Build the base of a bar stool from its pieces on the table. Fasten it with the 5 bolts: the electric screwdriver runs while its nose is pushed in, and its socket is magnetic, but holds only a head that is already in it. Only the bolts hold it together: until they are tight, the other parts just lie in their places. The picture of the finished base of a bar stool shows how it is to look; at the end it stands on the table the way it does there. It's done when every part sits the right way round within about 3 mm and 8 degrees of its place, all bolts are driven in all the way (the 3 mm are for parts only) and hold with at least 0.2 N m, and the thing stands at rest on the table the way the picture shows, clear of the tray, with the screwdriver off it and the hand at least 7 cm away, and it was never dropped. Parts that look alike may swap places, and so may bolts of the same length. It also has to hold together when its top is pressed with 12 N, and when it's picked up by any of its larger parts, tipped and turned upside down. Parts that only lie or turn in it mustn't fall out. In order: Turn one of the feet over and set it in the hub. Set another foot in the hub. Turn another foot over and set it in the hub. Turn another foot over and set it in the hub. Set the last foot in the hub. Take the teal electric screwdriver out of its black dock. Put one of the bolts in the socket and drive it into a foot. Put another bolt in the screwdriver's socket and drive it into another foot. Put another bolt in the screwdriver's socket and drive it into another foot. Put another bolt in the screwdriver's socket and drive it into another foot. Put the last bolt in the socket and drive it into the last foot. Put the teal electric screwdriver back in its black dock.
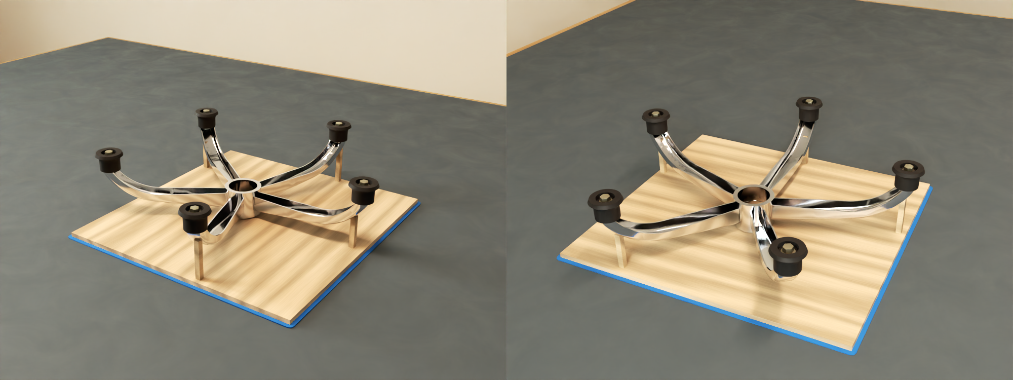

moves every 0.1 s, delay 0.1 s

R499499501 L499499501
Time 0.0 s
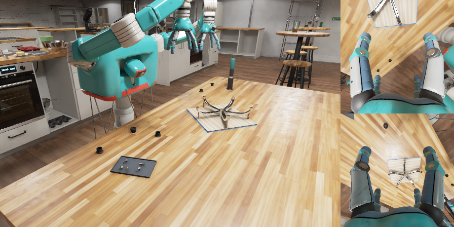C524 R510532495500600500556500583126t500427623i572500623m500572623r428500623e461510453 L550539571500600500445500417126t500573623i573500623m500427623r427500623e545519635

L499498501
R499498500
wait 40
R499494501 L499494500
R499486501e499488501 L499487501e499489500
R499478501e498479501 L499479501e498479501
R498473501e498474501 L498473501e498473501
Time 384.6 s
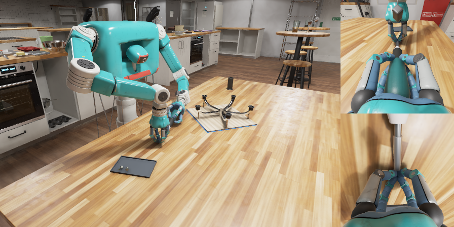C524 R486624456499600499545500411003t500492621i508500621m500508621r492500621e425544428 L500616496469519407429431510025t500516622i515500622m500478622r478500622e515592616

L497498496t498485491i480494488m492533477r532495479
Rr502500499 L497498496t498485492i480494489m492533478r532495480
Lt498485492i480494489m492533478r532495480
L497498497t498485491i480494488m492533477r532495479
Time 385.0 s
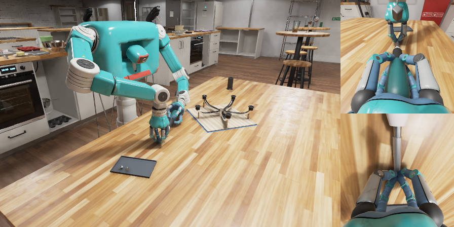C524 R486624455499600499545500411002t500492621i508500621m500508622r492500621e425544428 L500616495469519407429431510024t500516622i515500622m500478622r478500622e515592615

Lt498485491i480494488m492533477r532495479
Lt498485491i480494488m492533477r532495479
L498498499t498485492i480494488m492533477r532495480
L499497502t498485492i480494488m492533477r532495480
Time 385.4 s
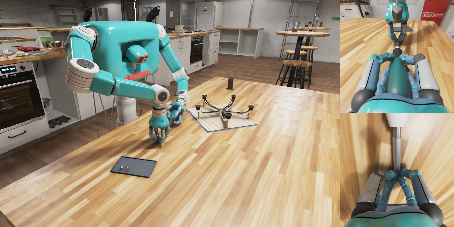C524 R486624455499600499545499411002t500492621i508500621m500508622r492500621e424544428 L499616494469519407429431510024t500516622i515500622m500478622r478500622e515592615

Rt500498501i499500500m500499500r500500499 L501497504t498485492i480494488m492533478r532495480
Rt500493502i505500502m500505501r495500501 L502498505t498485492i480494488m492533478r532495480
Rt500489502i510500502m500511502r490500502 L502497506t498485491i480494488m492533477r532495480
Rt500490501i511500502m500511501r489500502 L502496506t498485491i480494488m492533477r532495480
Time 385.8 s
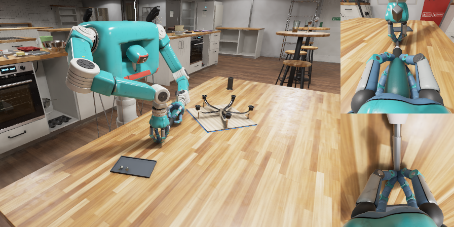C524 R486624456499600500545500411005t500490622i509500622m500509622r491500621e425544428 L500616496469519407429431510025t500516622i515500622m500478622r478500622e515592617

Ri508500501r492500501 L503494509t498485491i480494488m492533477r531494480
L504493514t498485492i480494488m492533477r532494480
L503492514t498485492i480494488m492533477r532495480
L502493511t498485492i480494488m492533477r532495480
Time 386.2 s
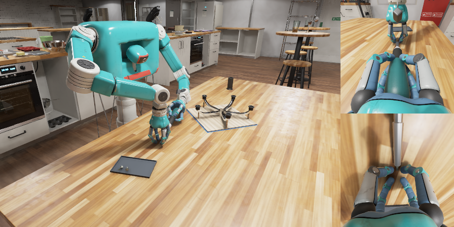C524 R486624456499600500545500411025t500481623i519500623m500519623r481500623e425544429 L501615500469519407429431510025t500516622i515500622m500478622r478500622e517591621

R499498500 L501495506t498485491i480494488m492533477r532494480
L500496502499500500500t498485491i480494488m492533477r531494480
Lt498485491i480494488m492533477r531494480
Lt498485492i480494488m492533477r532495480
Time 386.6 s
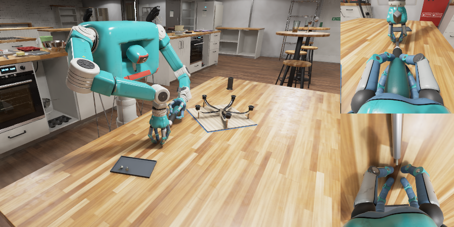C524 R486624456499600500545500411025t500481623i519500623m500519623r480500623e425544428 L502614503469519407429431510025t500516622i515500622m500478622r478500622e517590624

Lt498485492i480494488m492533477r532495480
Lt498485492i480494488m492533478r532494480
Lt498485491i480494488m492533477r532494480
Lt498485491i480494488m492533477r531494480
Lt498485491i480494488m492533477r531494480
Lt498485492i480494488m492533478r532494480
Lt498485492i480494488m492533478r532495480
Lt498485492i480494488m492533478r532494480
Lt498485491i480494488m492533477r532494480
Lt498485491i480494488m492533477r531494480
Lt498485491i480494488m492533477r531494480
Lt498485492i480494488m492533478r532494480
Lt498485492i480494488m492533478r532494480
Lt498485492i480494488m492533478r532494480
Lt498485492i480494488m492533477r532494480
Lt498485491i480494488m492533477r531494480
Lt498485491i480494488m492533477r531494480
Lt498485492i480494488m492533478r532494480
Lt498485492i480494488m492533478r532494480
Lt498485492i480494488m492533478r532494480
Lt498485492i480494488m492533478r531494480
Lt498485491i480494488m492533477r531494480
Lt498485492i480494488m492533478r532494480
Lt498485492i480494488m492533478r532494480
Lt498485492i480494488m492533478r532494480
Lt498485491i480494488m492533477r531494480
Lt498485491i480494488m492533477r531494480
Lt498485492i480494488m492533478r532494480
Lt498485492i480494488m492533478r532494480
Lt498485492i480494488m492533478r532494480
Lt498485492i480494488m492533478r531494480
Lt498485491i480494488m492533477r531494480
Lt498485492i480494488m492533478r532494480
Lt498485492i480494488m492533478r532494480
Lt498485492i480494488m492533478r532494480
Lt498485491i480494488m492533477r531494480
Lt498485491i480494488m492533477r531494480
Lt498485492i480494488m492533478r532494480
Lt498485492i480494488m492533478r532494480
Lt498485492i480494488m492533478r532494480
Lt498485492i480494488m492533478r531494480
Lt498485491i480494488m492533477r531494480
Lt498485492i480494488m492533478r532494480
Lt498485492i480494488m492533478r532494480
Lt498485492i480494488m492533478r532494480
Lt498485491i480494488m492533477r531494480
Lt498485491i480494488m492533477r531494480
R499497499 L500496502t498485492i480494488m492533478r532494480
R497494497 L501494505t498485492i480494488m492533478r532494480
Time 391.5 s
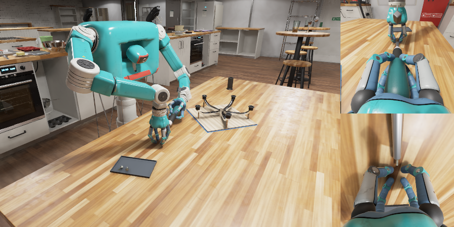C524 R486624456499600500545500411025t500481623i519500623m500519623r480500623e425544428 L502614503469519407429431510025t500516622i515500622m500478622r478500622e517590624

R494490492500501500500t500501500i496500499m500497499r503500499 L506489511t498485492i480494488m492533478r532494480
R489487484500502500500t500504499i493500498m500494498r506500498 L512482518500499500500t498485492i480494488m492533478r531494480
R484486475500503500500 L520476525501499500500t498485491i480494488m492533477r531494480
R478487467500503500500i495500498 L526474531502499500500t498485492i480494488m492533478r532494480
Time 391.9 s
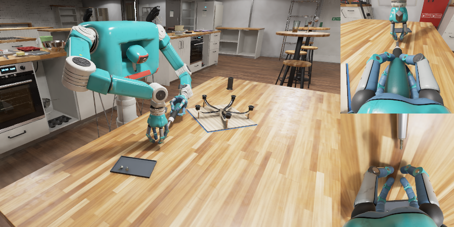C524 R484620452499600500543500410022t500482623i517500623m500517622r482500622e421542427 L505610507469519407428431510025t500516623i515500622m500478622r478500622e521587629

R474489462500504500500t500499501i503500501m500502501r498500501 L532472532504498500500t498485492i480494488m492533478r532494480
R472492461500504500500r497500502 L536472529505496501500t498485492i480494488m492533478r532494480
R471495459500504500500 L538470526506495501500t498485491i480494488m492533477r531494480
R470496457500505500500m500502501 L537469526507495501500t498485492i480494488m492533478r532494480
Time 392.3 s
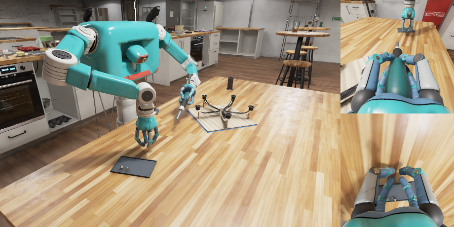C524 R473616436499600500538500408019t500483623i515500622m500516622r484500622e408536422 L519599521473524407429430503025t500516623i515500622m500478622r478500622e531574642

R469496457500505500500 L538469524509495501500t498485492i480494488m492533478r532494480e522450520
R468498457500504500500 L537471523510494501500t498485492i480494488m492533478r532494480
R471501461500504500500 L537471521511493501500t498485491i480494488m492533477r531494480
R475503467500504499500 L537471521512492502500t498485492i480494488m492533478r532494480
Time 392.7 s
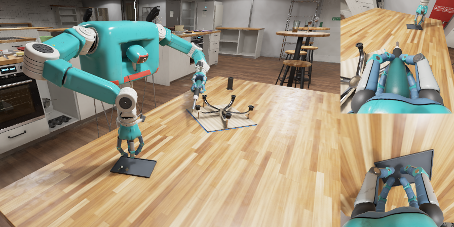C524 R460616417499600500532500405021t500483623i517500623m500517623r483500623e395531421 L536587532480537409430430487025t500516623i515500622m500478622r478500622e540553651

R481504476500503500500 L538470521513491502500t498485492i480494488m492533478r532494480
R488503485499502500500 L539470522514491502500t498485492i480494488m492533478r532494480
R493502493 L541469522516490502500t498485492i480494488m492533478r531494480
L540469521518488502500t498485492i480494488m492533478r532494480
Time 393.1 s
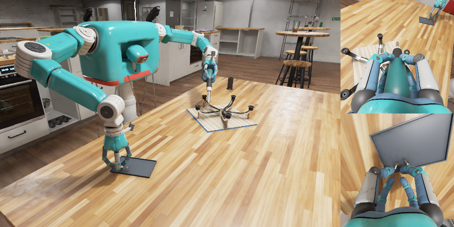C524 R452618405500600500527500404021t500483623i517500623m500517623r483500623e390530422 L554576541490554417435433464025t500516623i515500622m500478622r478500622e543533655

R499499500 L540470520521487502500t498485492i480494488m492533478r532494480
L539473521523486502500t498485492i480494488m492533478r532494480
L537475520525484502500t498485492i480494488m492533478r532494480
L535476518527482503500t498485492i480494488m492533478r532494480
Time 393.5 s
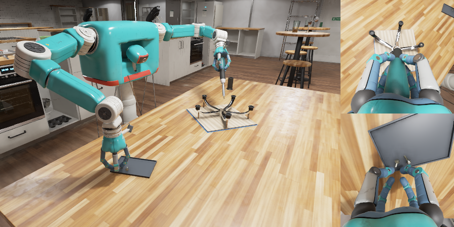C524 R451619405500600500527500404021t500483623i517500623m500517623r483500623e390530422 L572564551502578437448447433025t500516623i515500622m500478622r478500622e545519652

L530479515527483503500t498485492i480494488m492533478r532494480
L524484512524485503500t498485492i480494488m492533478r532494480
L517489509519489502500t498485492i480494488m492533478r532494480
L509495506512493501500t498485492i480494488m492533478r532494480
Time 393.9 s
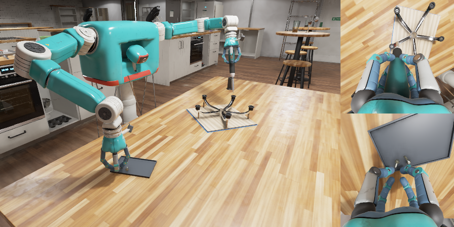C524 R451619405500600500527500404021t500483623i517500623m500517623r483500623e390530422 L586557559509596473470477407025t500516623i515500622m500478622r478500622e550512639

L503498503506496500500t498485492i480494488m492533478r532494480
Lt498485492i480494488m492533478r532494480
L499497500501500499500t498485492i480494488m492533478r532494480
Lt498485492i480494488m492533478r532494480
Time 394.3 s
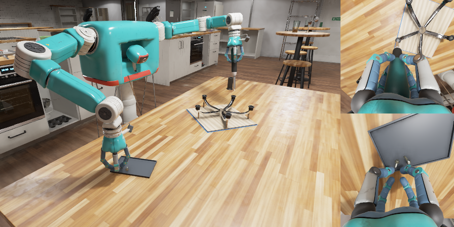C524 R451619405500600500527500404021t500483623i517500623m500517623r483500623e390530422 L589556561510598485477488403025t500516623i515500622m500478622r478500622e552510634

Lt498485492i480494488m492533478r532494480
Lt498485492i480494488m492533478r532494480
Lt498485492i480494488m492533478r532494480
Lt498485491i480494488m492533478r532494480
Lt498485491i480494488m492533478r532494480
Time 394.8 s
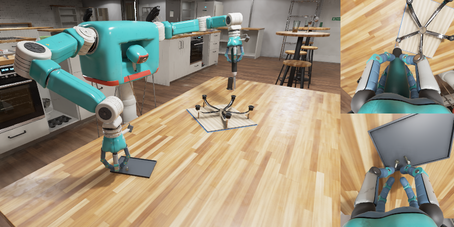C524 R451619405500600500527500404021t500483623i517500623m500517623r483500623e390530422 L589556560511598486477488403025t500516623i515500622m500478622r478500622e552510633

Lt498485492i480494488m492533478r532494480
Lt498485492i480494488m492533478r532494480
Lt498485492i480494488m492533478r532494480
Lt498485491i480494488m492533478r532494480
Lt498485491i480494488m492533478r532494480
Lt498485491i480494488m492533478r532494480
Lt498485492i480494488m492533478r532494480
L498499500t498485492i480494488m492533478r532494480
